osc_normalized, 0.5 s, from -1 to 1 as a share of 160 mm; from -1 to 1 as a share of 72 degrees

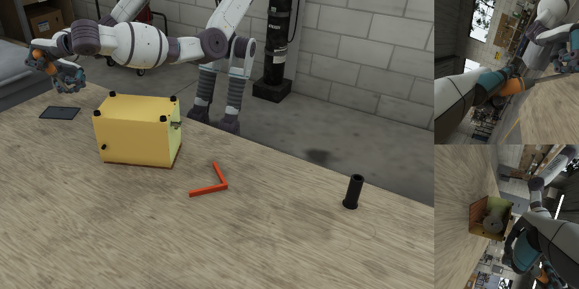R 783 -207 200, 79 54 -28, -53 84 11, 0, tips 24 49 133, 28 65 135, 9 55 85. L 923 -189 326, 54 -40 -74, 17 91 -37, 0, tips 85 -117 98, 31 -39 87, 7 -40 73. Base. Camera 1609 871 856, -71 -39 -58, -48 88 0

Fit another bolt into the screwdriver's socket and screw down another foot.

[0.037, 0.041, 0.013, 0.000, 0.000, 0.000, 0.99, 0.000, 0.000, 0.000, 0.000, 0.000, 0.000, 0.000, 0.000, 0.000, 0.000, 0.000, 0.000, 0.000, 0.000, 0.000, 1.00, 0.000, 0.000, 0.000, 0.000, 0.000, 0.000, 0.000, 0.000, 0.000, 0.000, 0.000, 0.000]
